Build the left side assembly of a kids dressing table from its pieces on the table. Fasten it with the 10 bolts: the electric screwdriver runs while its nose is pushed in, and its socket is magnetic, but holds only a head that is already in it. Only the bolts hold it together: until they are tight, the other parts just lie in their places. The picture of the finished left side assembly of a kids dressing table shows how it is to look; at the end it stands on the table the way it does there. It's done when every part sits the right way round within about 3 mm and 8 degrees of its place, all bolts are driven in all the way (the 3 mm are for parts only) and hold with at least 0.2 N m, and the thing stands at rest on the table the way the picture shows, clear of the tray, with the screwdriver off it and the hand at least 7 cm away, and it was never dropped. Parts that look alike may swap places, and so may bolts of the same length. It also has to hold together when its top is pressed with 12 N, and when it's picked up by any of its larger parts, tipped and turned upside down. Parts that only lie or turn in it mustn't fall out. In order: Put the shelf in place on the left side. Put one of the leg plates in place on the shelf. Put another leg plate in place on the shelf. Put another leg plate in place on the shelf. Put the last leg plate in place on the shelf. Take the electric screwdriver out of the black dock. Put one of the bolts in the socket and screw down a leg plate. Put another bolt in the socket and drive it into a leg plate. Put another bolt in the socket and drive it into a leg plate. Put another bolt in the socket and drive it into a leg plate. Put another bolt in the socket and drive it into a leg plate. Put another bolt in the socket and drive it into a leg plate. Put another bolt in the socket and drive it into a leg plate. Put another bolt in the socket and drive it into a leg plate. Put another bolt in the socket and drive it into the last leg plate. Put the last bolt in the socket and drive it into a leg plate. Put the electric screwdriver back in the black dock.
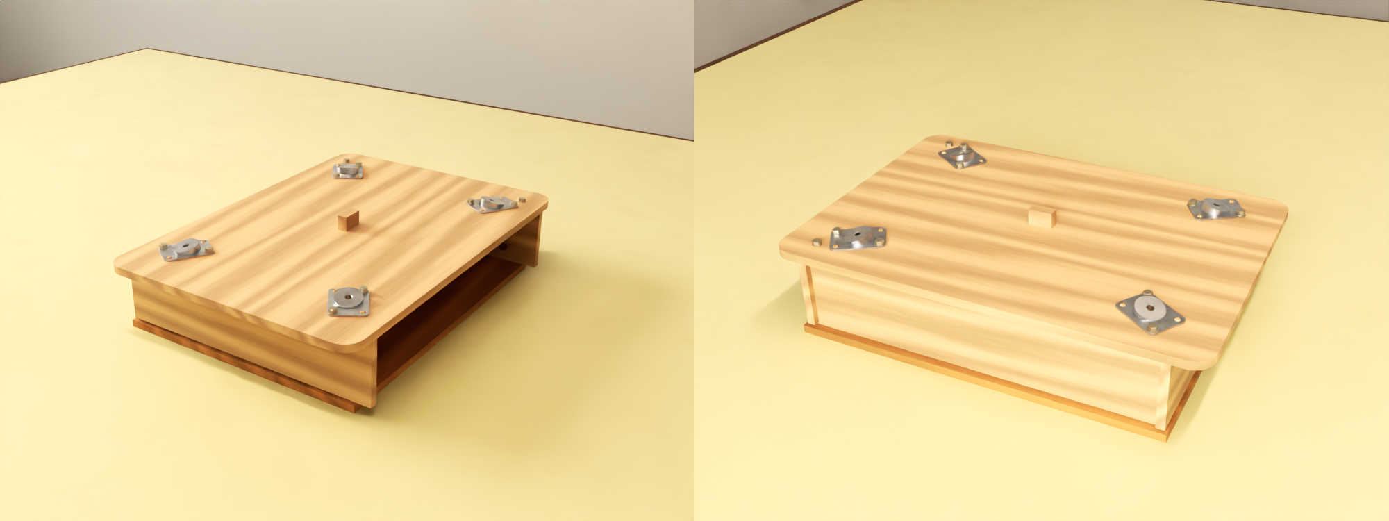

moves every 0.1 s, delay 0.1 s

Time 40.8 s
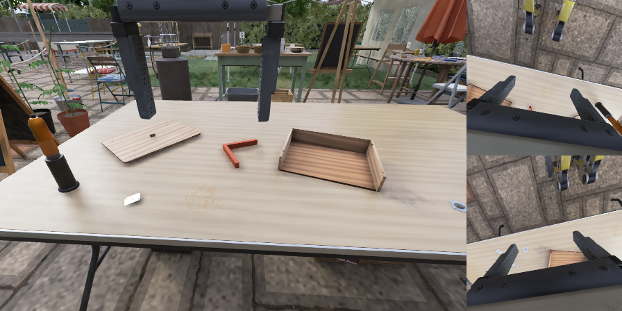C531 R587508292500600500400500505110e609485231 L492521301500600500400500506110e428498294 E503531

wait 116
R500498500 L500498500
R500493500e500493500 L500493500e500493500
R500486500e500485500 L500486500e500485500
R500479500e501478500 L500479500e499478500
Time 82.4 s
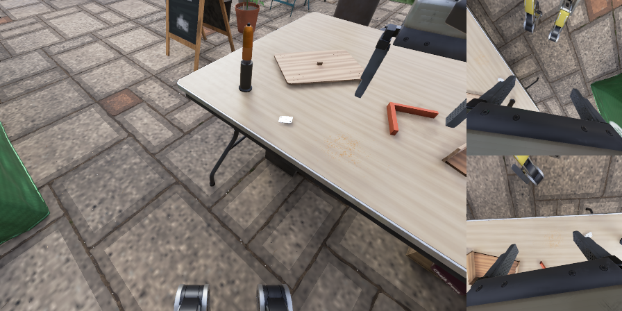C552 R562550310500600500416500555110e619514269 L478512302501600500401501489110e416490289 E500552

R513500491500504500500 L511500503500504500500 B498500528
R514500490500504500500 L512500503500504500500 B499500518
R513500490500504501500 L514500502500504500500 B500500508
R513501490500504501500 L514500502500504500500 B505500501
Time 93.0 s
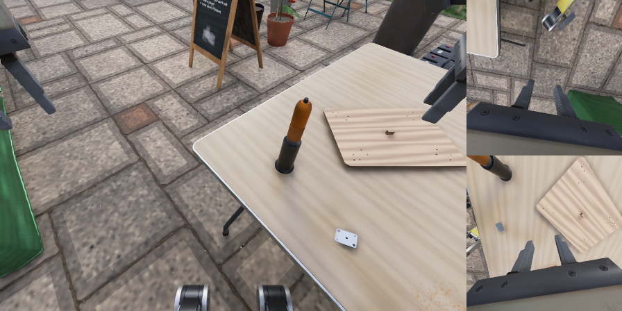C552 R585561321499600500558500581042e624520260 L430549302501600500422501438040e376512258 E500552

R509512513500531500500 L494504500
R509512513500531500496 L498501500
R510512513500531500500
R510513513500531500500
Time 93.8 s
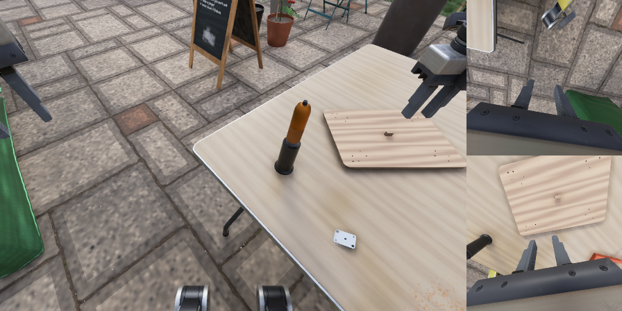C552 R594573332500600500600500498031e622522265 L427552302500600500423500436040e375515256 E500552

R509511513500531500500
R509511513500531500496
R510512513500532500500
R510512513500532500500 L500500500
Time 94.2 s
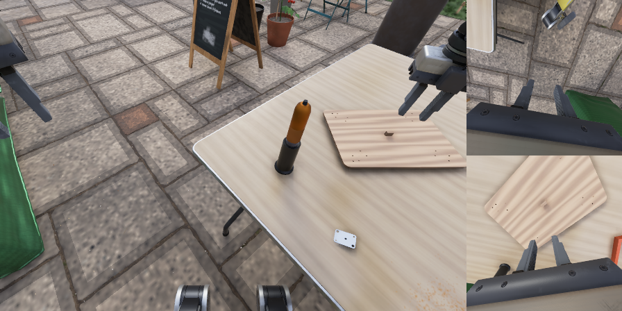C552 R598578338499600500588500452031e620524268 L427552302500600500423500436040e375515256 E500552

R509512513500531500500e495500508
R509512513500531499500
R510512513501531499500
R510513513501531500500
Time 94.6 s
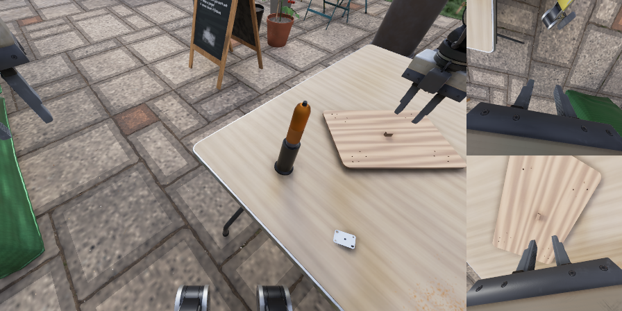C552 R603584343500600500555500417031e618525273 L427553302500600500423500436040e375515256 E500552

R510512513500531500500
R509511512500530500500
R507509510500525500500
R505507507500517500500
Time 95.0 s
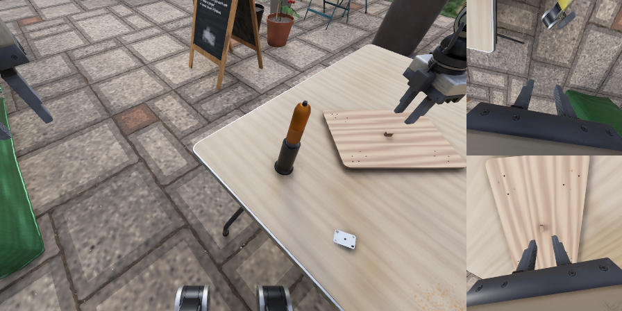C552 R607590349499600500508500400031e614528278 L427553302500600500423500436040e375515256 E500552

R503503504500508499500
R501500501
hold
hold
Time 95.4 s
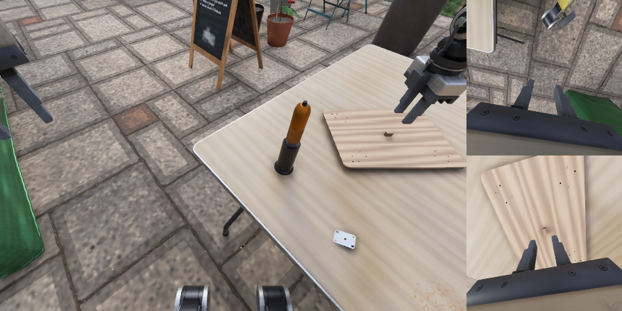C552 R608590350500600500501500400031e613528279 L427553302500600500423500436040e375515256 E500552

hold
R500500500
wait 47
R500502500500500500496
R500511499
R500521499500500501497
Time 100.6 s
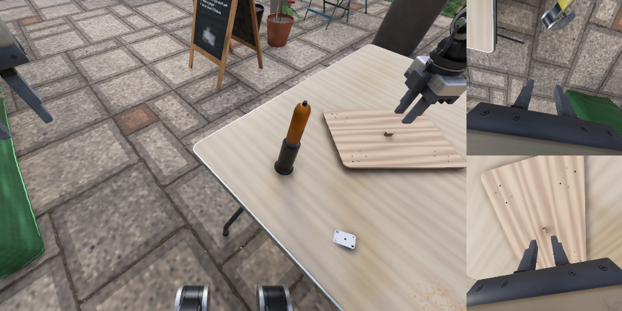C552 R608591350500600500501500400027e613528279 L427553302500600500423500436040e375515256 E500552

R500524499
R500522499501501500500
R500518499
R500515500500500500497
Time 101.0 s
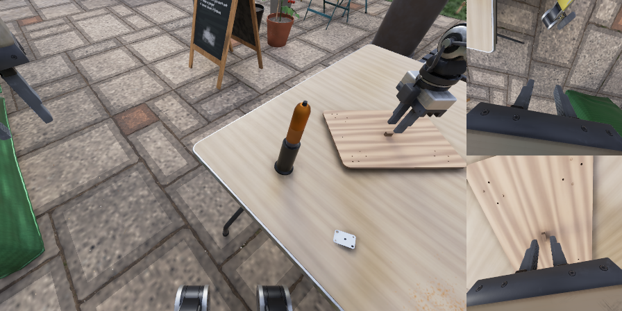C552 R608601349500600501501501400024e613533279 L427553302500600500423500436040e375515256 E500552

R500512501
R500511500
R500506500
R500502500
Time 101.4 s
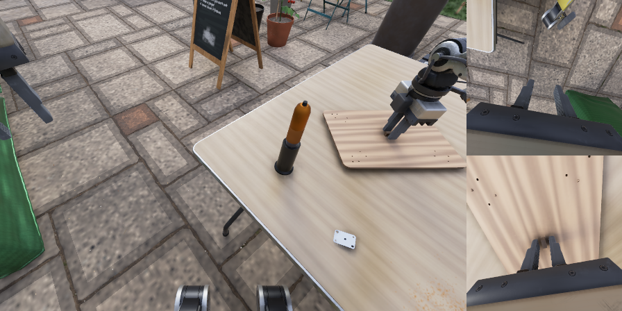C552 R608606349500600500501500400021e612534280 L427553302500600500423500436040e375515256 E500552

hold
R500500500500500500479
hold
hold
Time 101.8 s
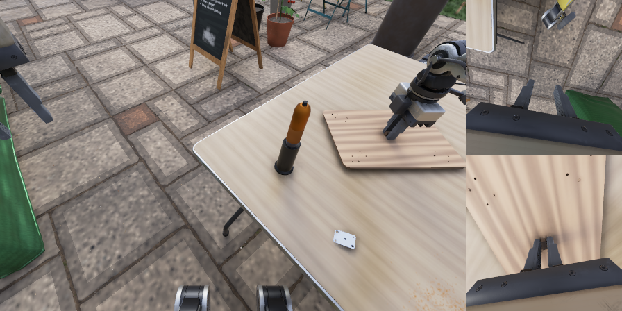C552 R608607349500600500501500400007e612535280 L427553302500600500423500436040e375515256 E500552

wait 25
R500499500
R500490500
R500478500
R499464500
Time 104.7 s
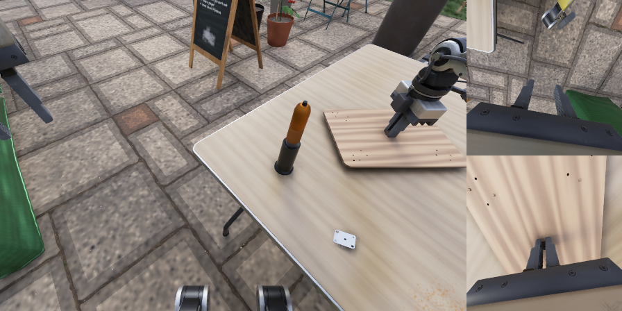C552 R608602349500600500501500400007e613533279 L427553302500600500423500436040e374515255 E500552

R499455500
R500451500
R500450500
R499449500
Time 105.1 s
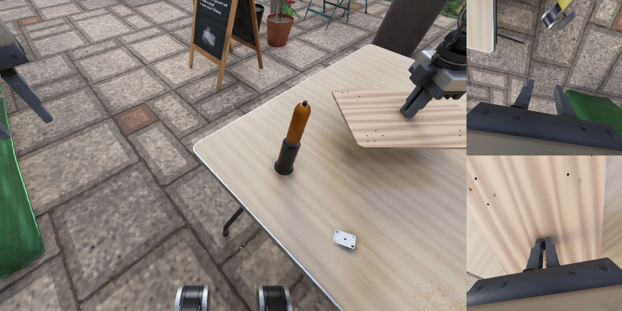C552 R608584349500600500501500400007e614528278 L427553302500600500423500436040e375515256 E500552

R498449498500499500500
R494452492500494500500
R488457484500488500500e505483490
R483465477500483500500
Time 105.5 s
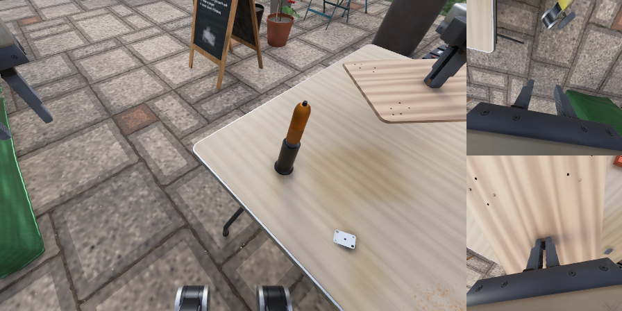C552 R606563347500600501507501400007e614520277 L427553302500600500423500436040e375515255 E500552

R479474472500479500500
R478484470499478500500
R478492470499478500500
R477496470500478501500
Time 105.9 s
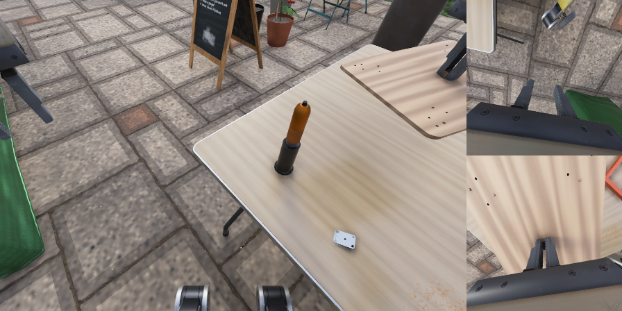C552 R596553333500600501542500409007e620517268 L427553302500600500423500436040e375515256 E500552

R477499470500478501500
R477500470499478500500
R477500470499478500500
R478499470499478501500
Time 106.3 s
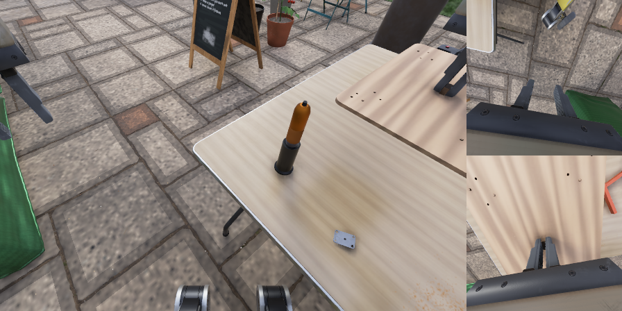C552 R587553322500600501566500425007e622518263 L427553302500600500423500436040e375515256 E500552

R477499469499478501500
R477499470500478500500
R478499471500479500500
R483499476499483501500
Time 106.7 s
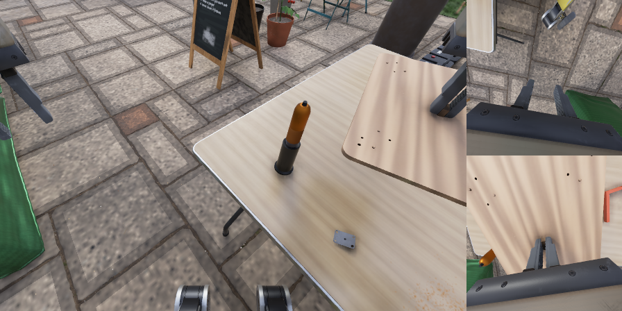C552 R576552307500600501589500455007e624519258 L427553302500600500423500436040e375515256 E500552

R488498483499488501500
R493499491500493501500
R497499497
hold
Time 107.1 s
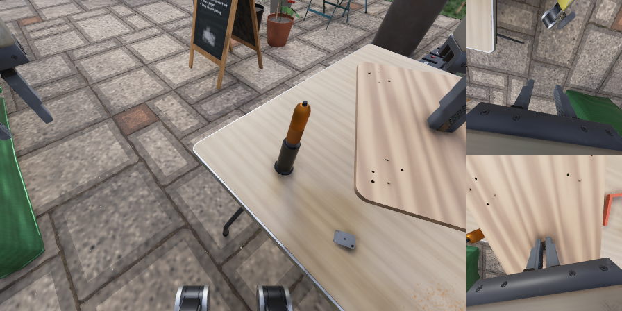C552 R573552302499600501594501466007e625519257 L427553302500600500423500436040e375515256 E500552

hold
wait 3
B497500501
R499500500e499496500 L499500499 B492500503
R498499501500499500500 L498500497500499500500 B486500506
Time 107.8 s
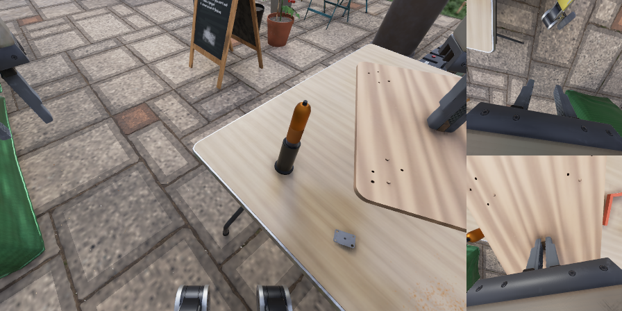C552 R572552302499600500594501466007e625519257 L427553301500600500423500436040e374515255 E500552

R497498502 L497500497 B479500509
R496499502500499500500 L496500497500499500500 B472500512
R496499502 L496499496 B466499514
R496499502500499500500 L497499496500499500500 B461499516
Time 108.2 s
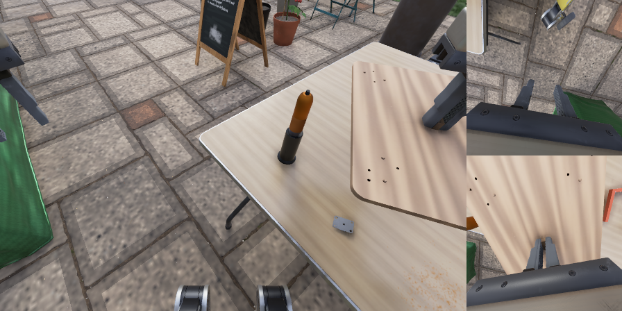C552 R571552303499600500595501468007e624518259 L426553300500600500424500435040e374516257 E500552

R497499502500499500500 L498500497500499500500 B455499518
R496499502500499500500 L496500497500499500500 B450499520
R496499501500499500500 L496499496500499500500 B446499522
R497499502500499500500 L497499497500499500500 B442499524
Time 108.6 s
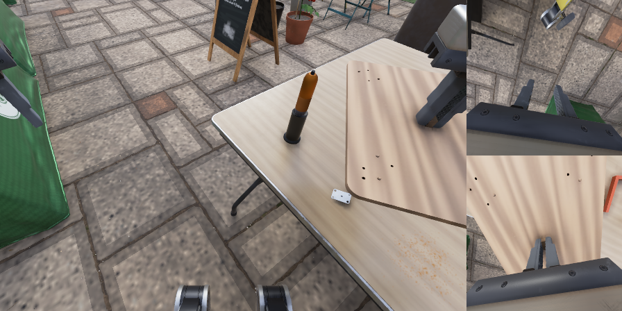C552 R569552304499600500595500469007e623517261 L424553299500600500425500433040e373517252 E500552

R497499502500499500500 L497500497500499500500 B438499526
R497499501501499500500 L497500497501499500500 B435498527
R498499501 L498500498 B433498528
R499499501500499500500 L499500499500499500500 B431498529
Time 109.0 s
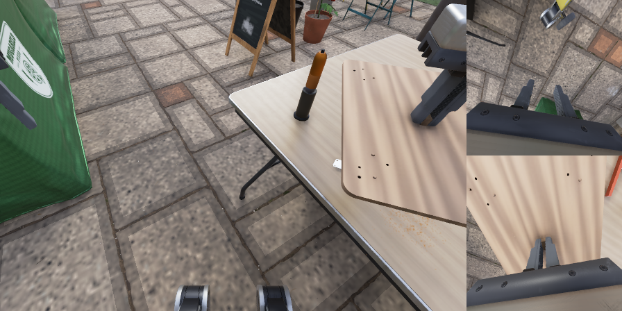C552 R568552305500600501595501470007e623517262 L423553298500600501426501432040e373518250 E500552

R498499501 L499500499 B429498529
B428498530
L499500499 B428498530
B429498529
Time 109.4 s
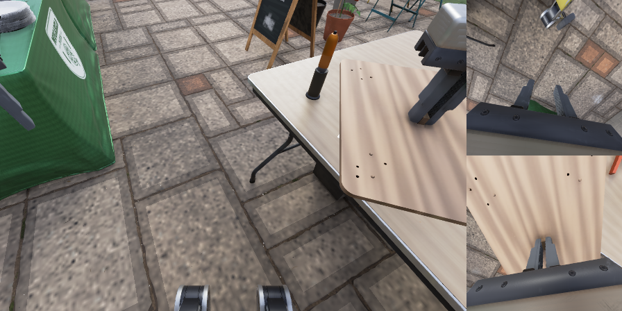C552 R568552306500600500596500471007e623517265 L422553298500600500427501432040e373518256 E500552

L500500500 B430498529
B432498529
L501500500 B434499527
R501500499 L502500501 B437499526
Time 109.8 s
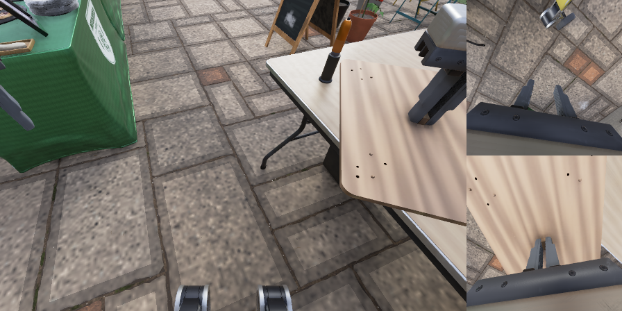C552 R568552306500600500596500471007e622517263 L422553298500600500427501432040e372518250 E500552

R502499499 L502500502 B440499525
R503499499500501500500 L502500502500501500500 B444499523
R503499499 L502500502 B449499521
R503500499500501500500 L503500502 B453499520
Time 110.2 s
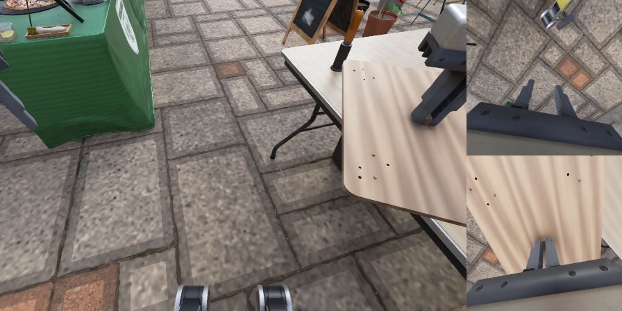C552 R569552305500600500595500470007e623517264 L423553298500600501426501433040e373518255 E500552

R503500499 L503500503500501500500 B458499518
R503499498 L503500503 B464499515
R503499498500501500500 L503500503500501500500 B470500512
R504500498 L503500504 B476500510
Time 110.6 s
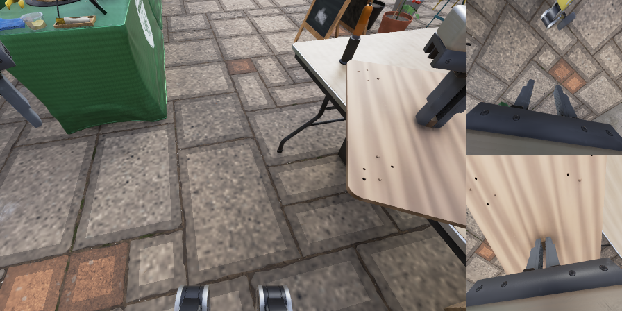C552 R570552304500600500595500469007e623518260 L425553300500600501425501434040e373517253 E500552

R503499497500501500500 L503500503499501500500 B483500507
R503499498499502500500 L504500503 B489500504
R504500498 L504501504500502500500
R504500497500501500500 L504501504 B501500498
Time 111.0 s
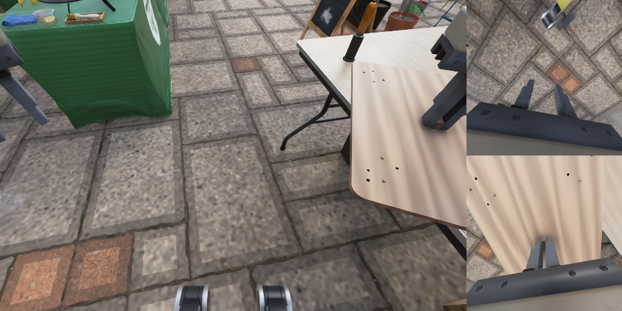C552 R571552303500600500594500467007e624518259 L426553301500600500424500434040e374516255 E500552

R505500496500501500500 L505500505500502500500 B505500492
R506499495500502500500 L506500506500502500500 B507500484
R508499493500503500500 L508500507500503500500 B510500477
R509499492500503500500 L509500507500503500500 B514499470
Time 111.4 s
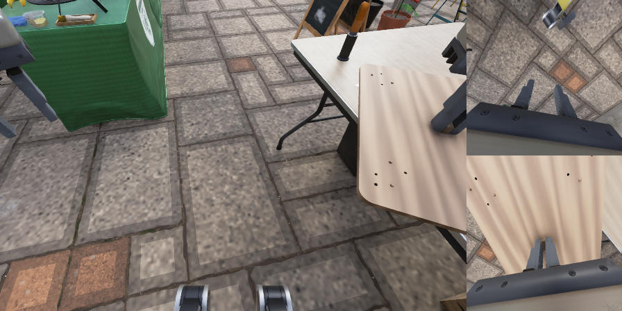C552 R574552301500600500594500465007e625519257 L428553303501600500422501437040e375515255 E500552

R508500493500503501500 L509500508500503500500 B517499464
R508500493500503501500 L508500507500503500500 B520499458
R507499492500503500500 L507500506500503500500 B523499453
R506499493500503499500 L507500506500502500500 B526499447
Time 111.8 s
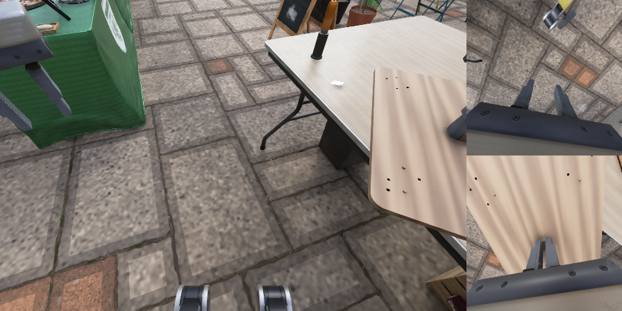C552 R577552297499600500592501460007e626521252 L432553306500600500419500441040e377513258 E500552

R506499494 L508500507500502500500 B528499442
R506499493499502500500 L507500506500503500500 B530498437
R506500493500503501500 L507500505 B532498433
R506500494500503500500 L507500505500502500500 B534498429
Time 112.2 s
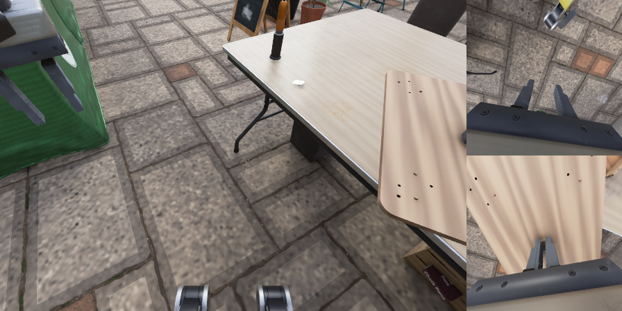C552 R580552294500600500590500457007e627522249 L435553309501600500417500444040e378512260 E500552

R504499495 L506500504500502500500 B536498425
R503499495500501500500 L505500503500502500500 B537497422
R504500496 L504500503 B538497420
R504499497500501500500 L504500502501501500500 B539497419
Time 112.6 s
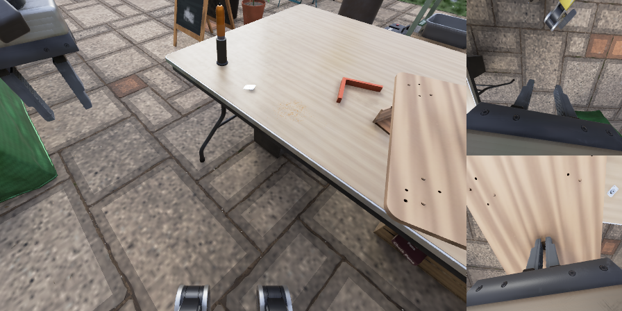C552 R582552292500600500589500454007e628523246 L438553310500600500416500446040e380511262 E500552

R502499498 L503500502 B539497418
R501499498500501500500 L502500501500501500500 B540497417
L501500501 B540497417
L500500501 B539497418
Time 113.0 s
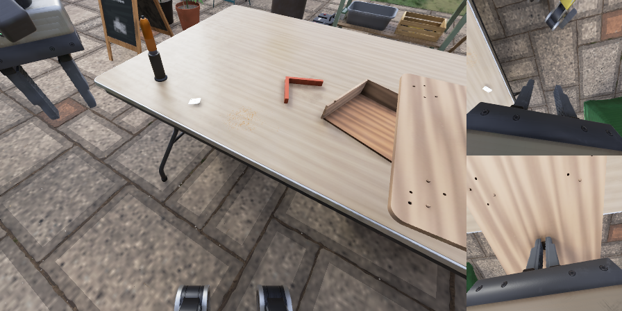C552 R583552291500600501588500453007e629524242 L439553311500600500415500447040e382511269 E500552

B538497419
R499499500 L499499498 B538497421
R499500501 L498500498500499500500 B537497423
R498500503499499500500 L498500498 B536498426
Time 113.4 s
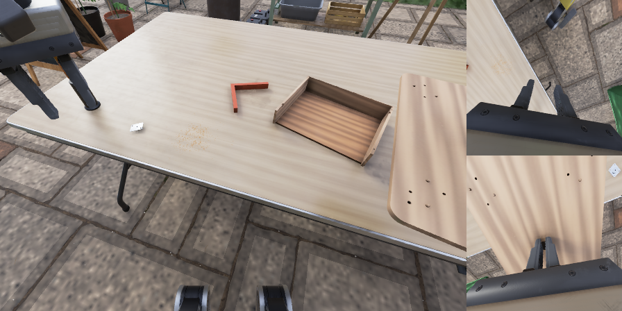C552 R583552291500600501588500453007e628524244 L439553311500600500415500447040e380511263 E500552

R498499503 L497500497500499500500 B534498429
R497499503500499500500 L496500497501499500500 B532498433
R496499503501498500500 L496500497501498500500 B530498437
R496499504500498500500 L495499496500498500500 B528499441
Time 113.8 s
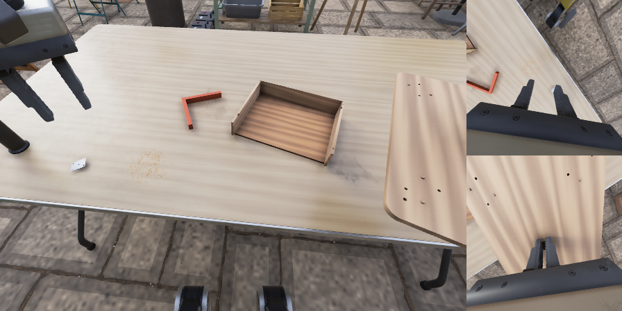C552 R582552293500600500589500455007e628523246 L437553310500600500416501446040e380512263 E500552

R495499506500498500500 L494500495500498500500 B525499447
R494499506500498500500 L493500495500498500500 B523499453
R495499506500498500500 L493499494500498500500 B520499459
R494499507500497500500 L493500494500498500500 B517499464
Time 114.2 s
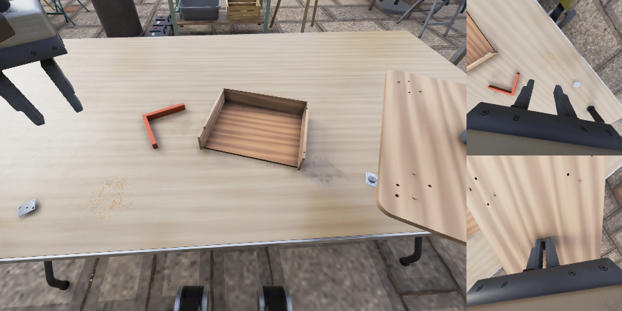C552 R579552295500600500591500458007e627522248 L434553308501600500418500443040e378513262 E500552

R493499507500497500500 L492500493500497500500e496500490 B514500471
R493499507500498500500 L492500493500497500500 B511500477
R492499508500497500500e497494509 L491500493500497500500 B507500484
R492499508501497500500 L491500492500497500500 B504500491
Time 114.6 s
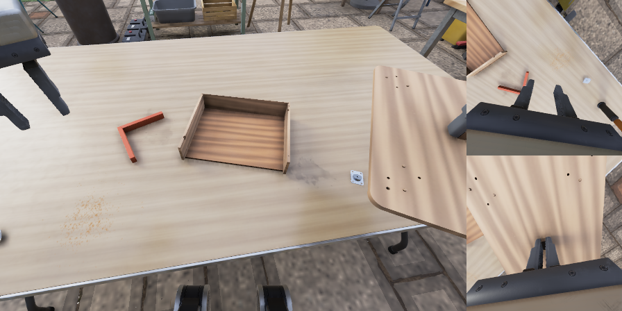C552 R576551298500600500592500461007e626520252 L431552305500600500420500440040e377513260 E500552

R492499507501497500500 L491500492500497500500
R492499507500497500500 L492500493500497500500
R494499505 L494500495500498500500
R497499502500499501500
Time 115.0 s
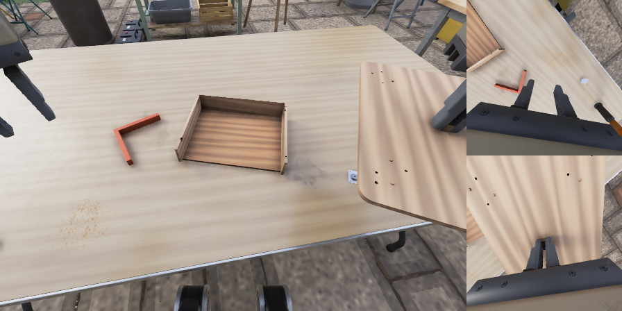C552 R573551302500600500594500466007e625518256 L427552302500600500423501436040e375515257 E500552

R499499501 L499500499
R500499500500500500500
hold
hold
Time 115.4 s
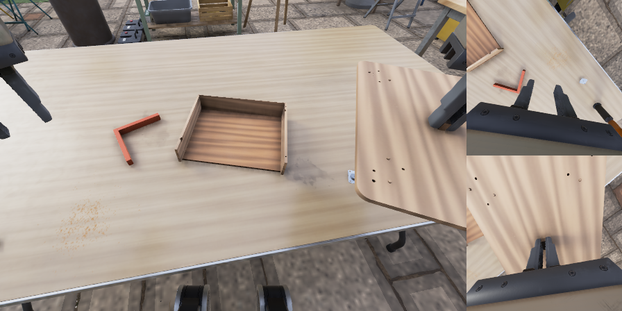C552 R572551302499600500594501466007e625518257 L427552302500600500423500436040e375515256 E500552

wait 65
R497501502500498500500
R489504507500492500500
R481507512500486500500
R475510517500482500500
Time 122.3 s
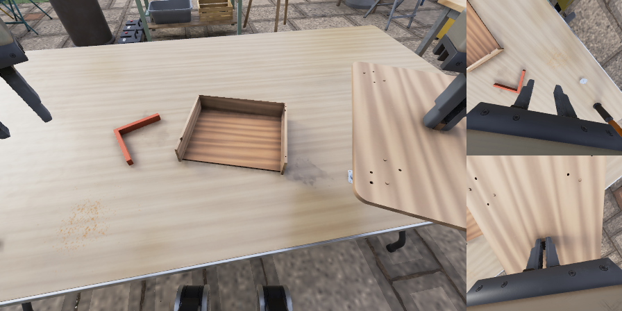C552 R570552303500600500596500471007e624517259 L427552302500600500423500436040e375515256 E500552

R473512519500480500500
R472513519500480500500
R471512519500480500500
R471512519501479500500
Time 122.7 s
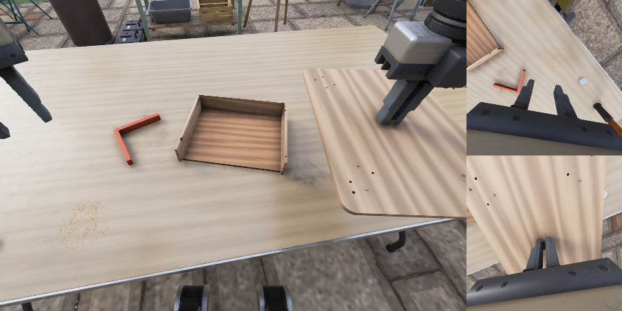C552 R557558312500600500600500504007e615516275 L427552302500600500423500436040e375515256 E500552

R471513519501479500500
R471512519500479500500
R471512520500480500500e476499524
R471512520500480500500
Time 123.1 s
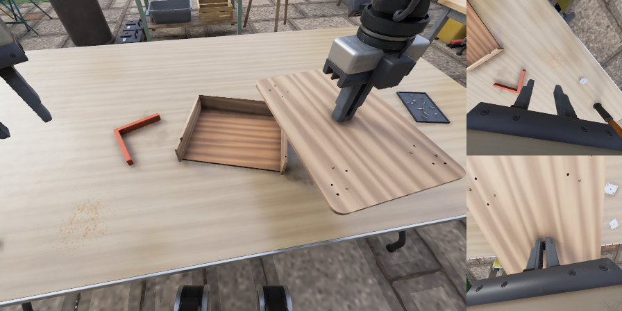C552 R546563320501600500595500533007e607517284 L427552302500600500423500436040e375515256 E500552

R471511519501479500500
R471512519501479500500
R472512519500480500500
R472511520500480500500
